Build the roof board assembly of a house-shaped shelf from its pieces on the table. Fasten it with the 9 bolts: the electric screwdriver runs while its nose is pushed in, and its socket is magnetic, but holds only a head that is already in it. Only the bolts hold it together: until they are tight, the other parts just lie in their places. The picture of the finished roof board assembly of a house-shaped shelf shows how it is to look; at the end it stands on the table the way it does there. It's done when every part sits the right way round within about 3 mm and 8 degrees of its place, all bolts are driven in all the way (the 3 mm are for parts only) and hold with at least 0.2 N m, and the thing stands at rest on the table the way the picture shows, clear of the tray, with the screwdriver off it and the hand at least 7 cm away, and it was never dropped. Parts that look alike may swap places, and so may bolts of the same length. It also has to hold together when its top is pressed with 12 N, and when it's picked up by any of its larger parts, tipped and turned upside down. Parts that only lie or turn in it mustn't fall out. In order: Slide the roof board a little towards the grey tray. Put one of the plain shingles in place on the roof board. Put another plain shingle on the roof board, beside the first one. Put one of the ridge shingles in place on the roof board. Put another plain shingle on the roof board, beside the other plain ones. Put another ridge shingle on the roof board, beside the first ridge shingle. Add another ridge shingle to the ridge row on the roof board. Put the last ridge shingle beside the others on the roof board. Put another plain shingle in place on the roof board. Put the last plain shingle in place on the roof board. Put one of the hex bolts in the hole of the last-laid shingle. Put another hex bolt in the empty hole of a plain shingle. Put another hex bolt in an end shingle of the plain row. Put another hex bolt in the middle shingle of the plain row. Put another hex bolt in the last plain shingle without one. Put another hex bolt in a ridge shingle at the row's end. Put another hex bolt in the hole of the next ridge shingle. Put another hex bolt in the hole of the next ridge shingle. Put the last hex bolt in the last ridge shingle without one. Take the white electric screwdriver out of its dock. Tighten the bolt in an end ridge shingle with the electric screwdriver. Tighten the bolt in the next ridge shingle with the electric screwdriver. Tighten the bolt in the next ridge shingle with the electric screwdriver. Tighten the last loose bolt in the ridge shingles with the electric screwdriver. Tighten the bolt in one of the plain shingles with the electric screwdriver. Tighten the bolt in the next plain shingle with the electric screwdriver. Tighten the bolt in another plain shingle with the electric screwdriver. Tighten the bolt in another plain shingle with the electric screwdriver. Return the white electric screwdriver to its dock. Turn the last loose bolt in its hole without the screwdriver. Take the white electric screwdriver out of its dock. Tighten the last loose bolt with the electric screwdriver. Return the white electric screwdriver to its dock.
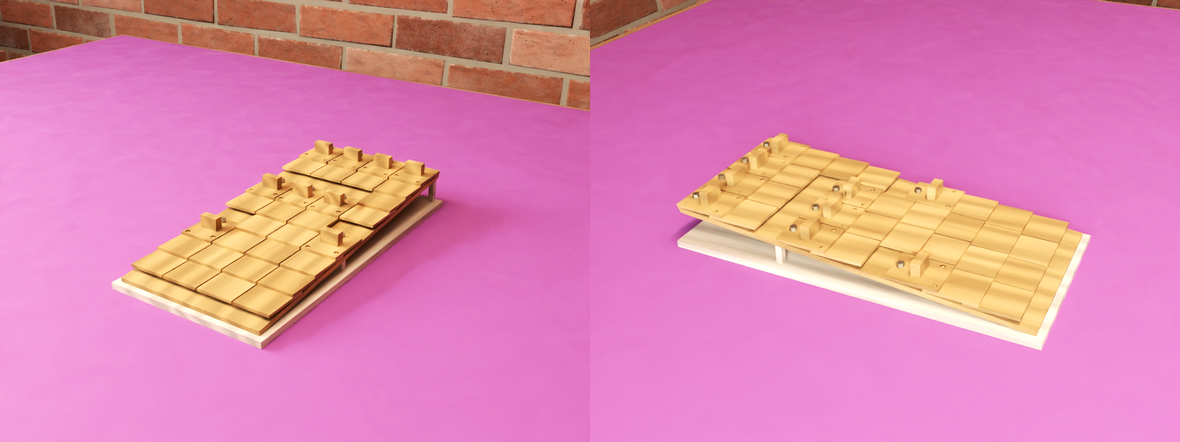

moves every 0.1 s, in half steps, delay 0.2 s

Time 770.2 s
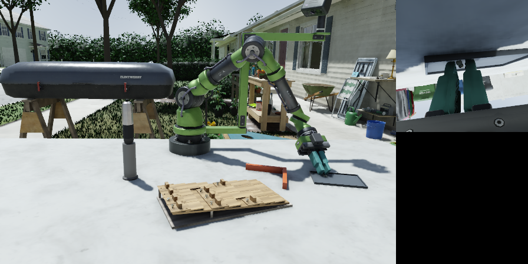C514 R602586474515560422598500519011e546491510

hold
hold
R500504500502500501497
hold
hold
hold
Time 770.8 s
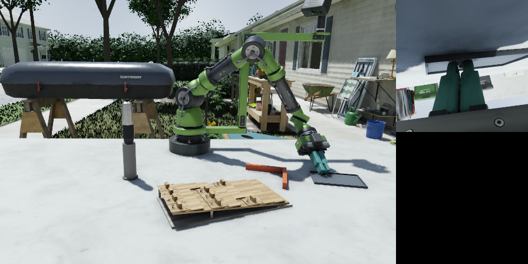C514 R602586474515560421598500519006e546491511

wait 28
R499502502
R499490502
R499472502
R497444500
R493422499502502501500e457452506
R465426487509512502500
R433442468517522501500
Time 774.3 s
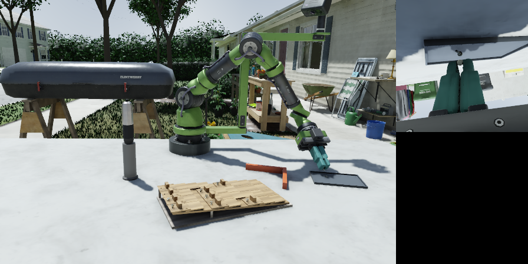C514 R602580475515560422598500519006e543487512

R413462455523528501500
R404476450524530502500
R400486452526532500500
R397492455527532499500
R397492455527532496500
